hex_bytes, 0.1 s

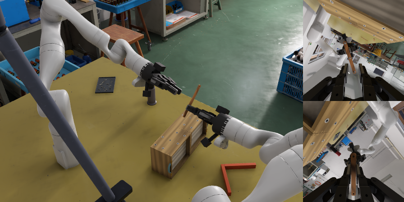R 124 719 904, -74 0 68, -48 -71 -52, 12. L 57 693 1004, 71 20 -67, 53 47 71, 26. Camera 945, -2 60 80, 100 4 0

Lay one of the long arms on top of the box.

800800800800800800E8380E7FA83A852791749B3E
